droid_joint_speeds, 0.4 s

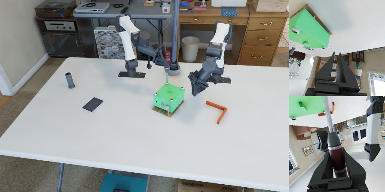R joints 36 -23 124 9 50 -11, 287 -10 248, 21 94 -26, -97 23 4, 33. L joints 14 8 92 49 62 -38, 435 147 163, 33 -56 -76, 87 50 1, 14. Camera 1448 96 979, -75 -17 -64, -18 98 -5

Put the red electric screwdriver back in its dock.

[0.00, 0.00, 0.00, 0.00, 0.00, 0.00, 0.69, 0.00, 0.00, 0.00, 0.00, 0.00, 0.00, 0.81]
